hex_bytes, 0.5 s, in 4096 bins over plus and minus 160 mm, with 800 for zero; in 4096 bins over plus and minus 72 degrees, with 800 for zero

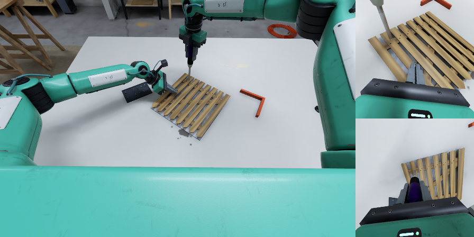R 63 417 600, 1 100 0, 76 0 -65, 30. L -19 557 505, 70 71 6, 8 0 -100, 2. Base. Camera 601, 0 86 52, 100 0 0

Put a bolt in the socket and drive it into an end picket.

8137EB842800800800FFF800800800800800800FFF800800800
